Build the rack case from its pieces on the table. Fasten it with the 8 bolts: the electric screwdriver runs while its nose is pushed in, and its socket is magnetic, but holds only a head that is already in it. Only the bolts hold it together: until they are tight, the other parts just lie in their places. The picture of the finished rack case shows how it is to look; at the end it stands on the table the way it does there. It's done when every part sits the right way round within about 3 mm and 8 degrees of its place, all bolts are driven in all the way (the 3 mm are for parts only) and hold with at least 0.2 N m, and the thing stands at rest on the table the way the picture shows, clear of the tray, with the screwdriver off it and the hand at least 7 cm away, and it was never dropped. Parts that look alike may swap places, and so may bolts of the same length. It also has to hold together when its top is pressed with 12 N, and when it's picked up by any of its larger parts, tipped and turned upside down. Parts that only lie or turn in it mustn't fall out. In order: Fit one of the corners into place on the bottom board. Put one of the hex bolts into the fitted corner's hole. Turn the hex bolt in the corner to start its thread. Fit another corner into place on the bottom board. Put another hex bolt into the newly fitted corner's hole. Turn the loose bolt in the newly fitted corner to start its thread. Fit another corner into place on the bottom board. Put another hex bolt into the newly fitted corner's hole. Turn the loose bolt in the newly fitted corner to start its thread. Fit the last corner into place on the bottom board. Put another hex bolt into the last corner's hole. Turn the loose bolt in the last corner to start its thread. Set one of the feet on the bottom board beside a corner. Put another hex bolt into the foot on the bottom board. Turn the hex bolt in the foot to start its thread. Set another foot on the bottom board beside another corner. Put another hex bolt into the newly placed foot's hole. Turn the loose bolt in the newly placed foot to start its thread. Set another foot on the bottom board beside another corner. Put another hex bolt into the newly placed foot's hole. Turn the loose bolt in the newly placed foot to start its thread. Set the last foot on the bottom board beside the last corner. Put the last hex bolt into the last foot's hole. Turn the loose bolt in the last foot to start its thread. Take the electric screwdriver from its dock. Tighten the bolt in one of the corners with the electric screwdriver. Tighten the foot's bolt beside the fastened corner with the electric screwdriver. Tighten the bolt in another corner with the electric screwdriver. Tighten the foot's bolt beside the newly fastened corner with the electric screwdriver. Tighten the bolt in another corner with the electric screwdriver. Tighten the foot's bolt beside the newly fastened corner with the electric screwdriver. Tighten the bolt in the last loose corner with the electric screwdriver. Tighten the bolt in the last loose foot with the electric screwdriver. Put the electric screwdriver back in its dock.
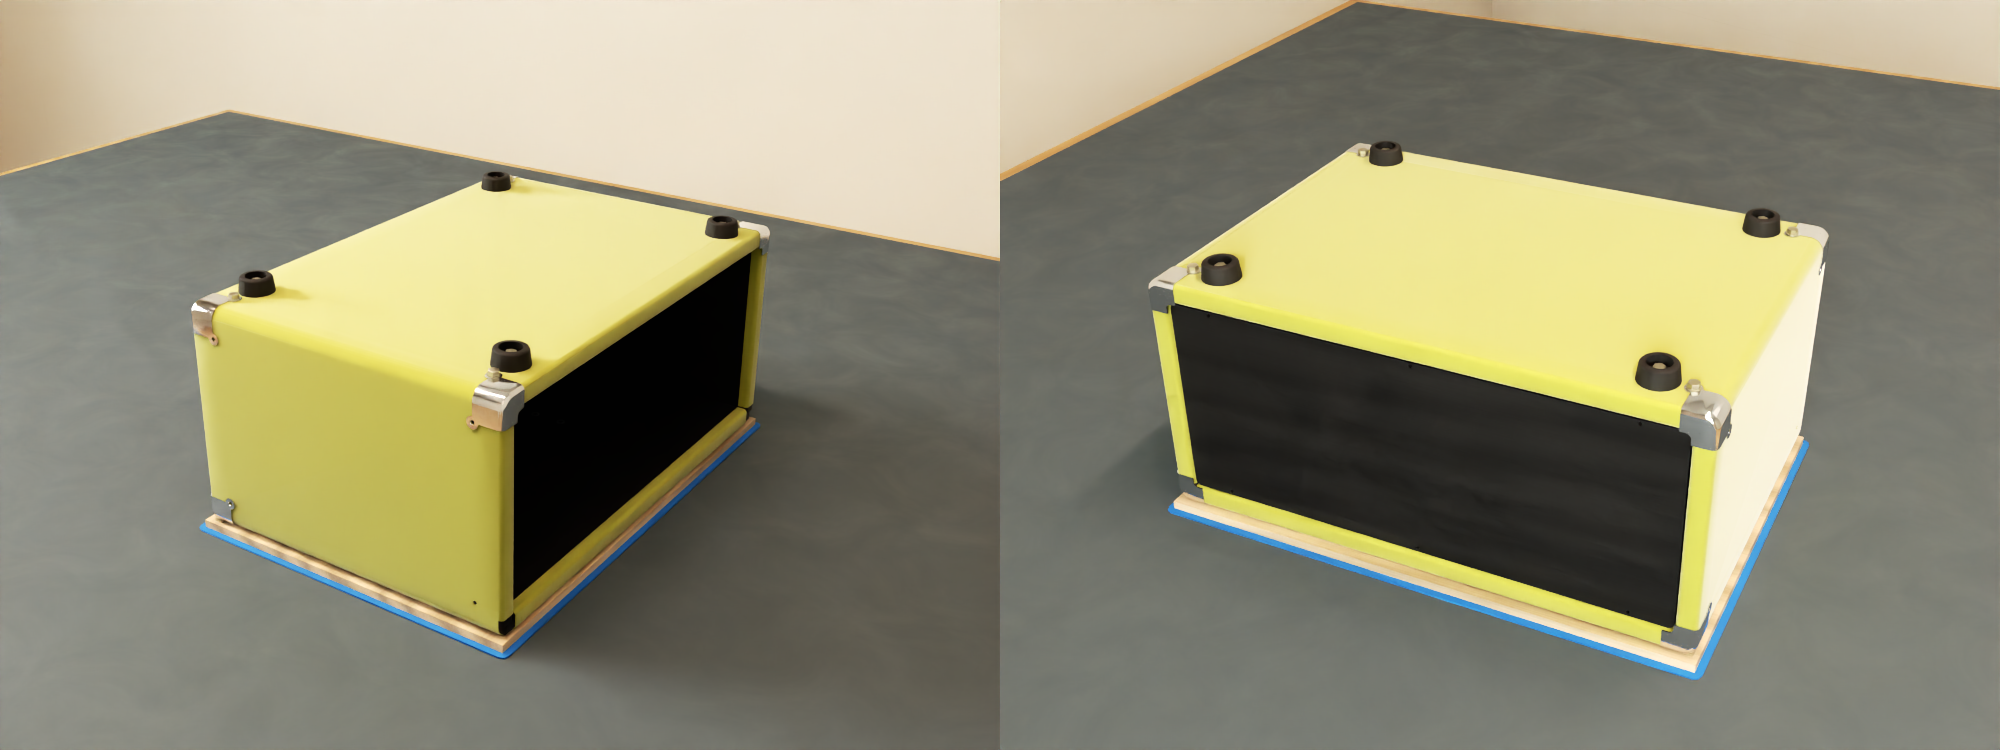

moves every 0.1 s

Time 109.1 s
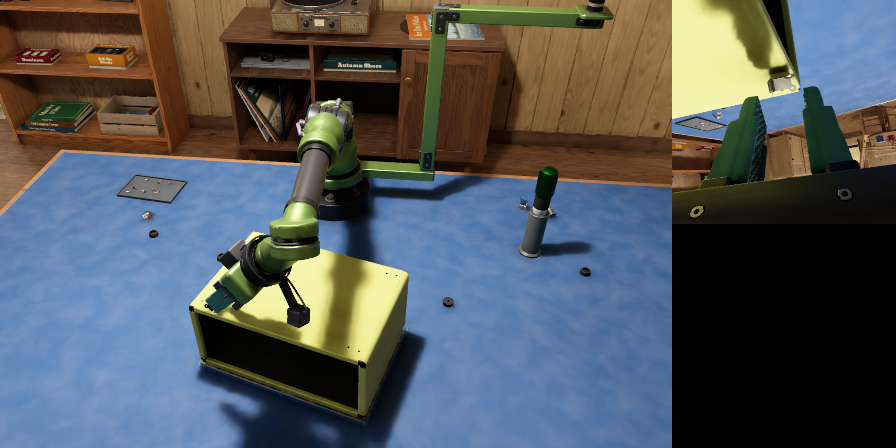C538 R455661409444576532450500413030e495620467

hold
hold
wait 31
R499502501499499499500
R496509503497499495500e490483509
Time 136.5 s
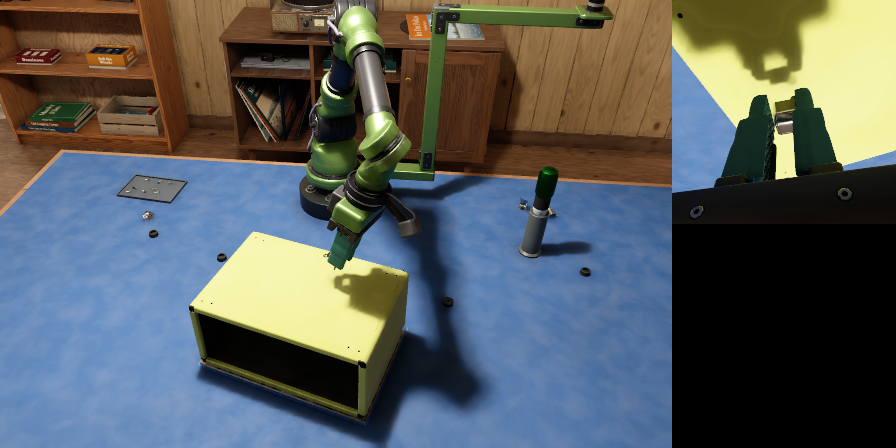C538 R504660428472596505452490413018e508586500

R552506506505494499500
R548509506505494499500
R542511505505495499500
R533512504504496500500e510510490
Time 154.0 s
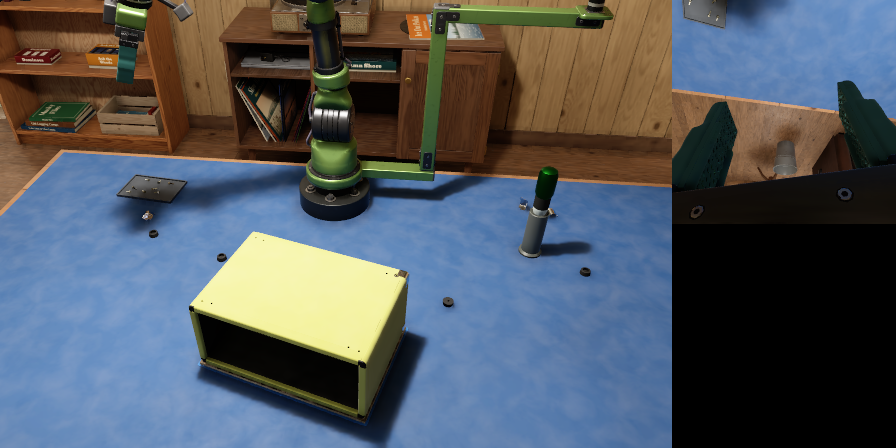C538 R399612510469595501523509403076e489576530

R475537529508492492500
R477540529508492491500
R479542528507492490500
R482544527507491490500
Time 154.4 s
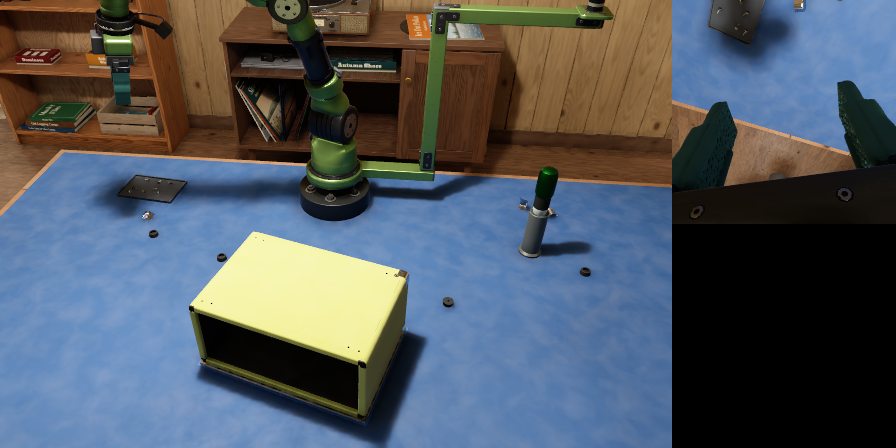C538 R389629523483598509536515408076e476581517

R486546525507490490500
R488547525507490489500
R490549525507489488500e466521488
R492550524507489487500
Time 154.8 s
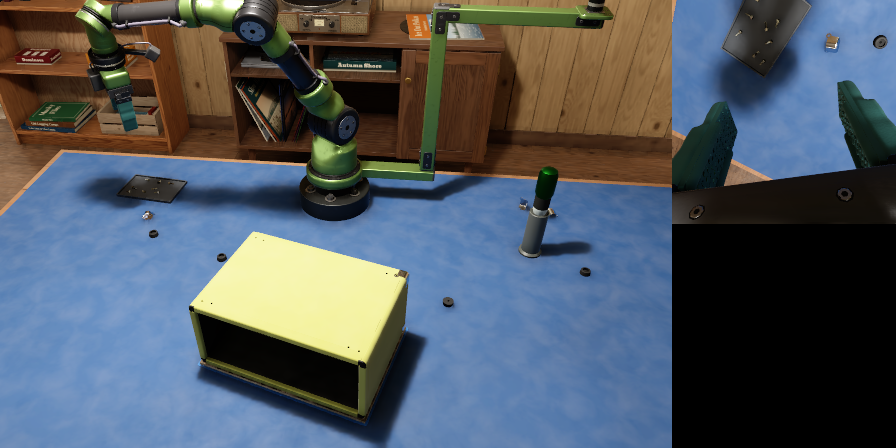C538 R384650534498598517553516416076e462589512

R495550522506489487500
R499549521506488487500
R503549519505488487500
R505546516505488487500
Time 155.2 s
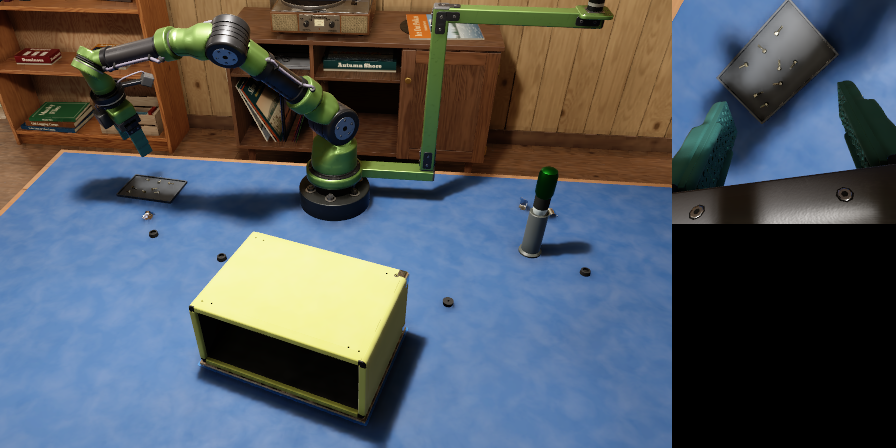C538 R383672543515595526569509428076e449599511

R506542514504489488500
R505534510503492491500
R504525507502495493500
R502516504501497496500
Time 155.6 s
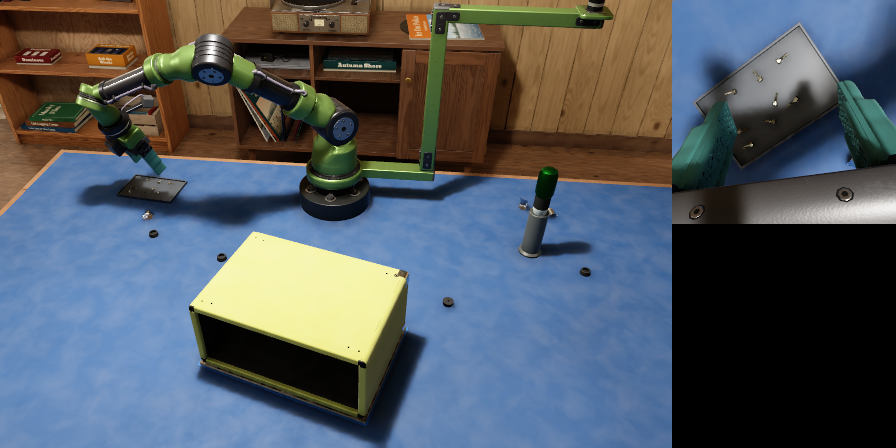C538 R386687548525591533578501438076e441607510

R500509502
R500504500500499500500
hold
hold
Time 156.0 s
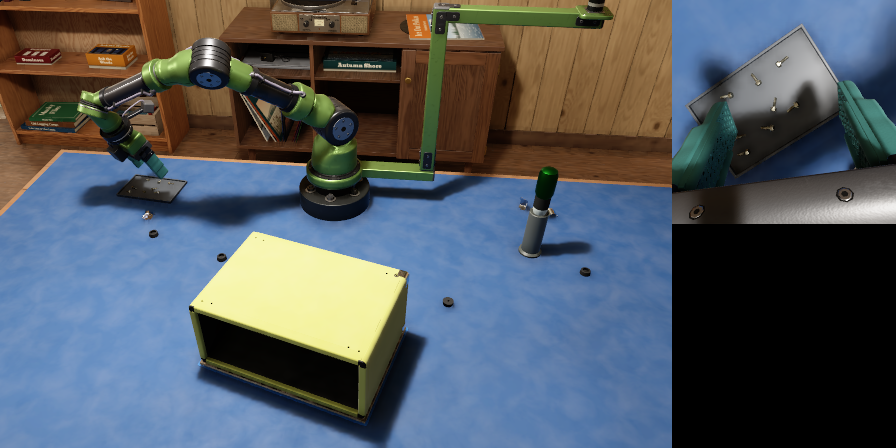C538 R386690548526591534580500439076e440608510

hold
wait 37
R500500500500501500500
R500500501502505502500
R500500502503511505460
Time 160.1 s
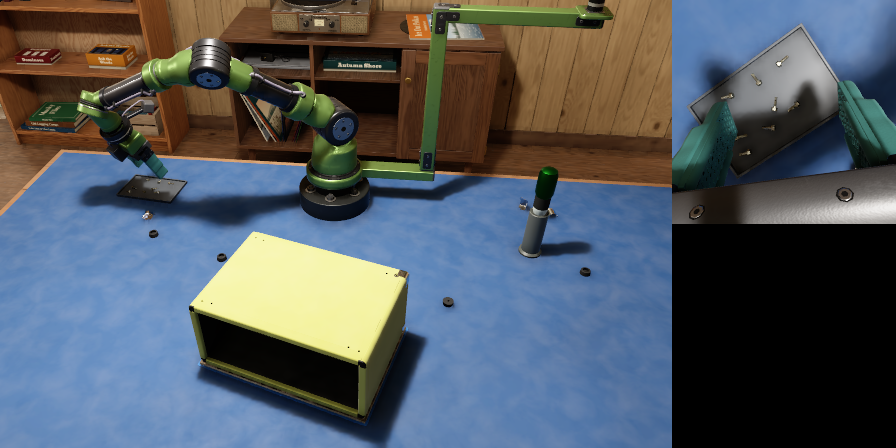C538 R386690549526591534578502437076e440608510

R499502503505520510460e502504491
R499503505507530514460
R500503505509537517500
R499503506509541519460
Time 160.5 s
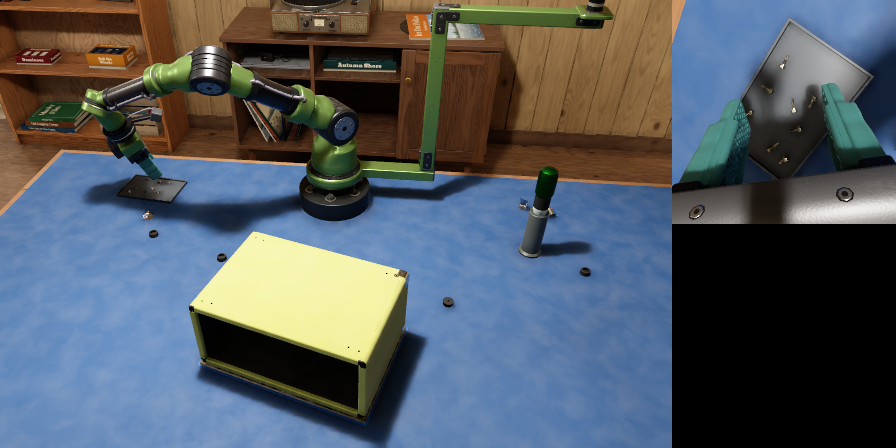C538 R385690550522592534543522413048e441610505

R499504506508542520463
R499503506508543520500e501513484
R499503506508544520500
R499503506507544520500
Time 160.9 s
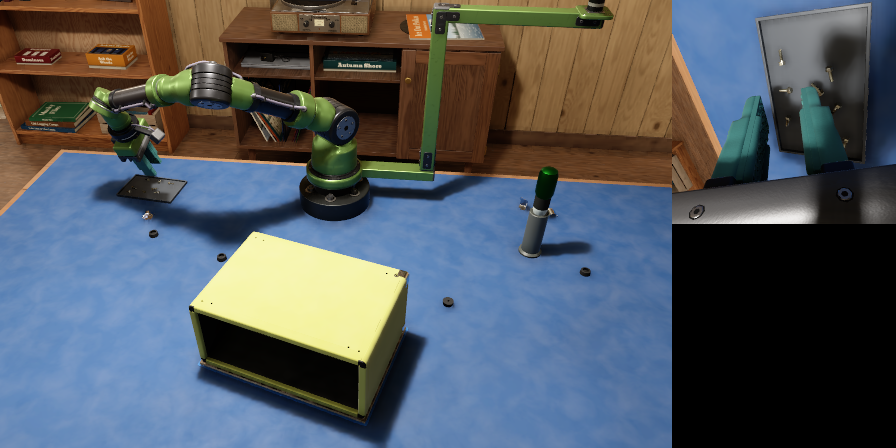C538 R385692553516593534474537411019e442615499

R499503507506543520500
R499503506505543520500e500519485
R499503506504544520500
R498504506504543520500
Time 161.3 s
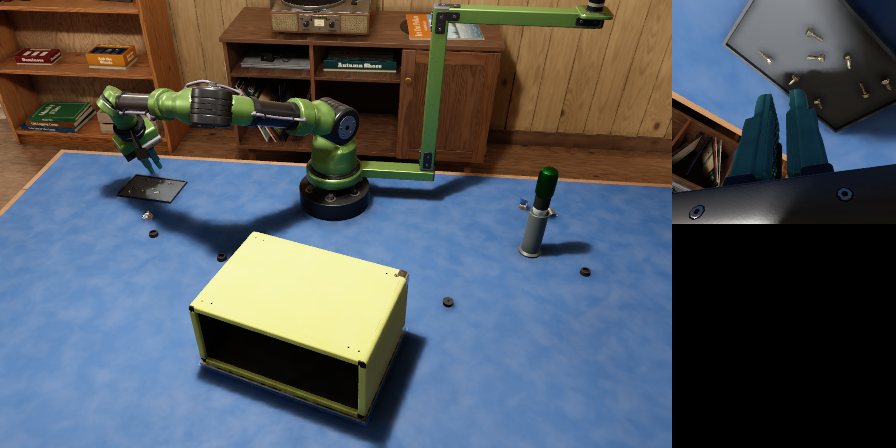C538 R385693556509594534416526452011e442623493

R498505506503541519500
R499505506502537517500e498522491
R500507506501528512500
R499509504501518508500
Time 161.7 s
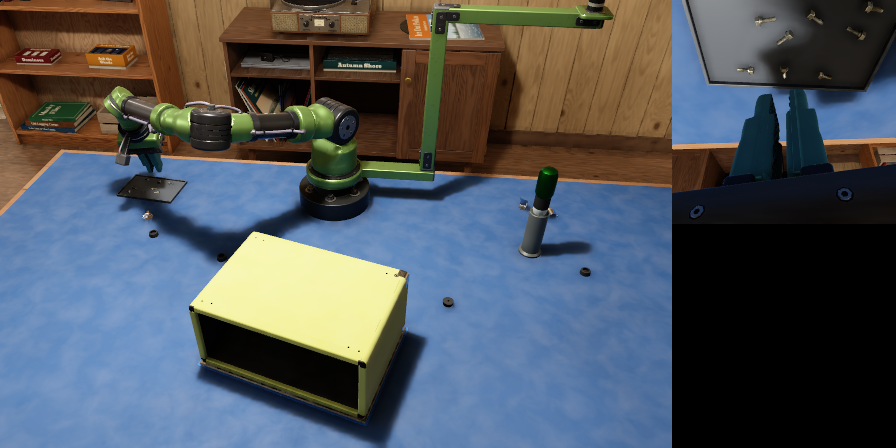C538 R384696559504594534400503503011e440632489

R500508503501509504500
R501505501500503502500
hold
R500501500
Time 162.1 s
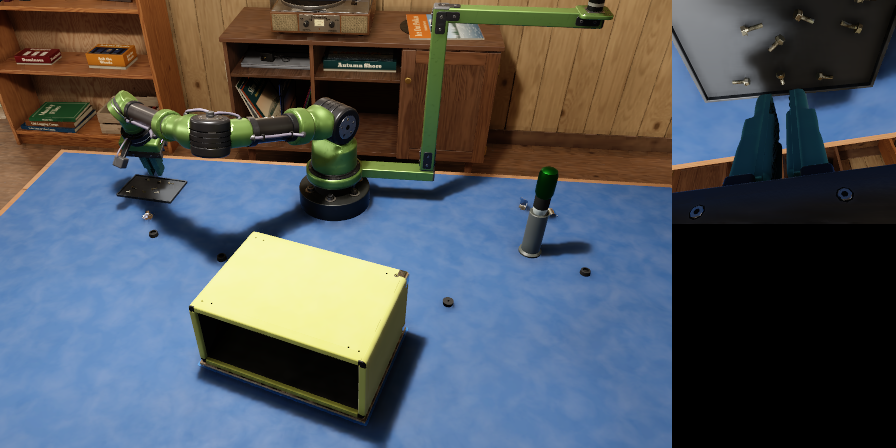C538 R385698559503594534401499512011e440634488

hold
hold
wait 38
R500507501
R500514502
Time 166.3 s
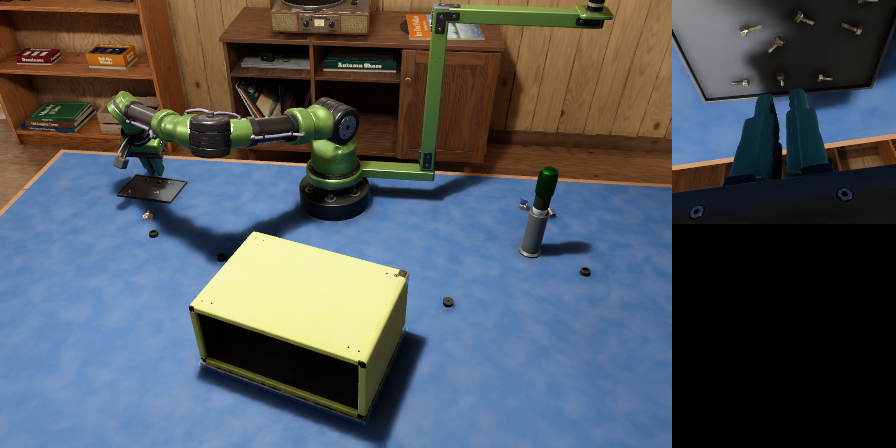C538 R384699559503594534401499511011e440635488

R501515502
R500512502
R500507501
R500503500
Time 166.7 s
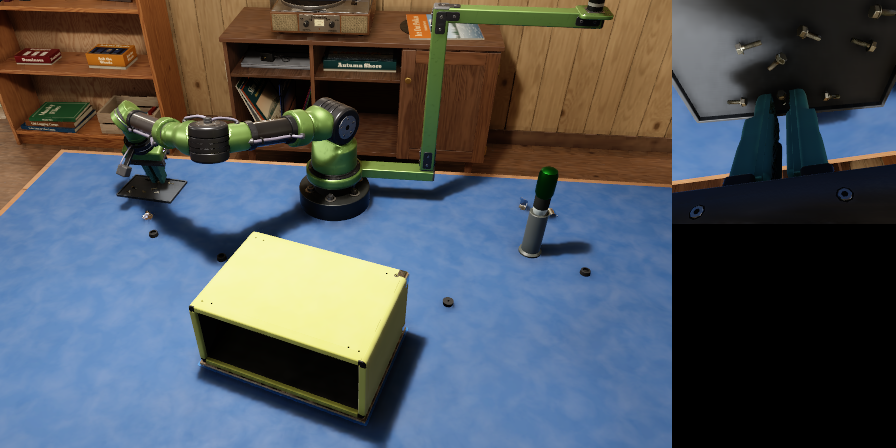C538 R385704560503594534401499512011e439637489

hold
hold
R500500501500500499496
hold
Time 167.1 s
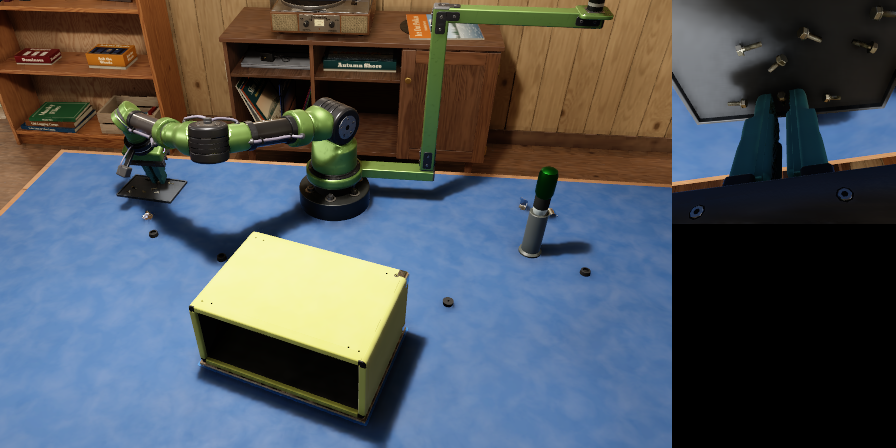C538 R385705560504594534401500512011e439638489

hold
hold
hold
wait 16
R501497499
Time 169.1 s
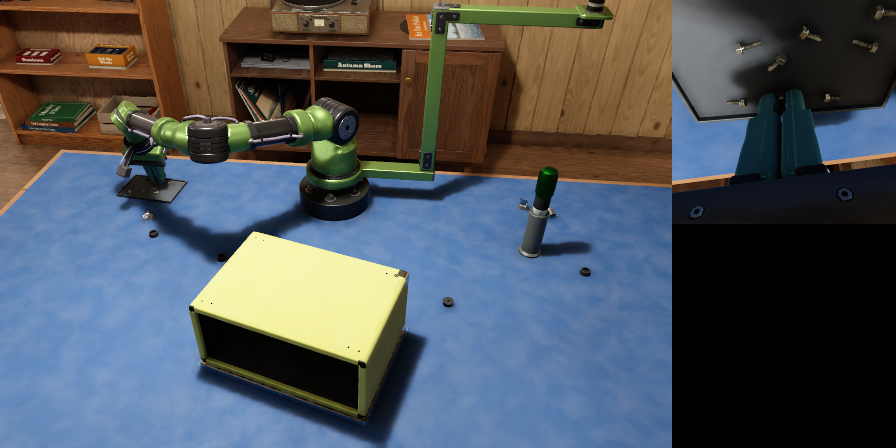C538 R385705560504594534401500512006e439638489

R502493497
R506489491498500497500
R512486484497499493500
R520487473496497490500
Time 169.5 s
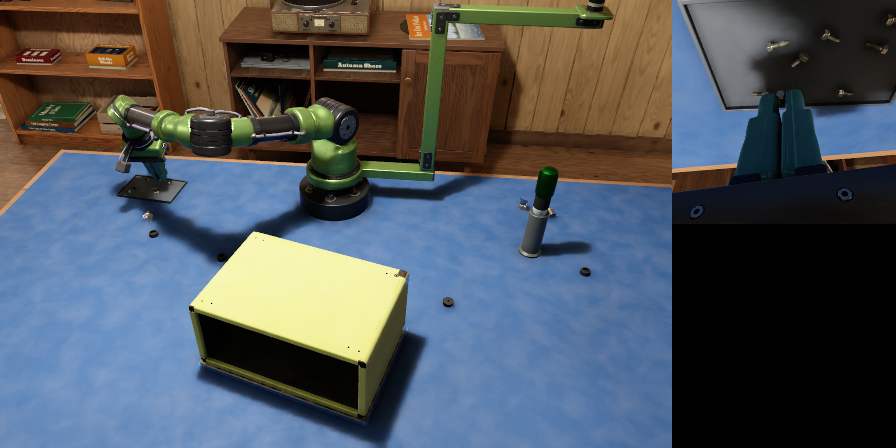C538 R388699555510595531401507510006e441634488

R526490462494495487500e516486489
R530495457494494485500
R532499455494493484500
R533500454495491485500
